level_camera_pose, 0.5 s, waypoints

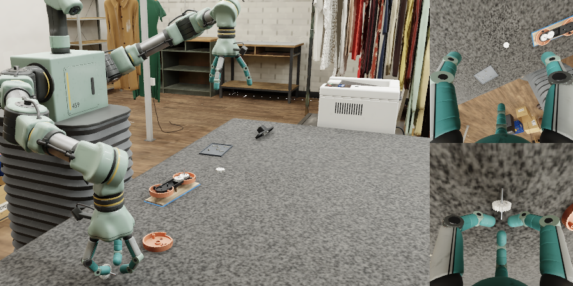R -211 526 787, 2 100 0, 82 -1 57, 25, tips 0 -20 133, 17 10 133, -17 10 133. L 38 235 1469, 0 100 0, -40 0 -92, 142, tips 0 82 147, 71 -41 147, -71 -41 147. Base. Camera 555, 0 30 96, 100 0 0
R447631447502600500582499557025t500500500i500500500m500500500 L509559617500600500460500408142t500500500i500500500m500500500 B500500500

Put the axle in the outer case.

R448636446501600500582499557025
